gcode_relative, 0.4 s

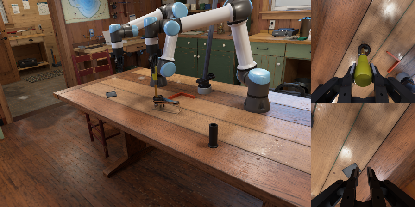R 440 -399 231, 0 0 -100, 85 52 0, 21. L 427 -66 271, 0 0 -100, -86 -50 0, 34. Camera 1416 995 641, -63 -68 -38, -71 70 -8

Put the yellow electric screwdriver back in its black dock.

T2 G91 G1 X1.3 Y7.4 Z35.7 A0.0 B0.0 C0.0 S20.5
